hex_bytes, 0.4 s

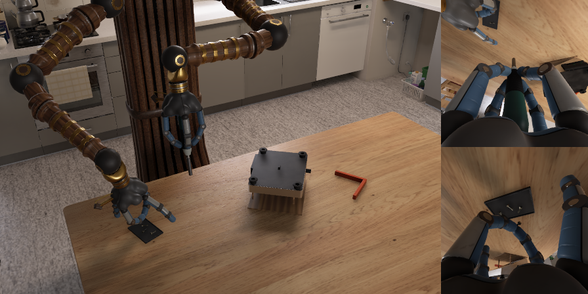R -313 1011 1220, 27 95 15, 32 -24 92, 0, tips 0 -7 163, 121 0 175, 0 8 163, -116 0 177. L -144 739 1275, 6 99 -13, -24 14 96, 26, tips 0 22 178, 23 0 178, 0 -23 179, -22 -1 178. Base. Camera 1832, -2 51 86, 100 4 0

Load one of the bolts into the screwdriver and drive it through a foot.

74186F79C68A6D9B1EFFF8008008007D280081B8008008008008008008387CF82A820801836F1C800800800800800800800800800800800800800800800
